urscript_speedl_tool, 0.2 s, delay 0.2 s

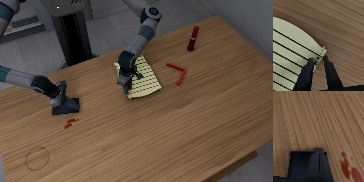R -318 1112 651, 50 86 2, 4 0 -100, 0. L -30 1068 742, 1 100 0, -50 1 -86, 26. Base. Camera 1133, 2 82 57, 100 -2 0

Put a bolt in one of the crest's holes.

speedl(in_tool([-0.006, 0.000, -0.004, 0.00, 0.00, 0.00]), a=5) # right
rq_move(246) # right
speedl(in_tool([-0.189, -0.004, -0.093, -0.02, -0.03, -0.88]), a=5) # left
rq_move(183) # left
set_base([0.000, 0.000, 0.00])
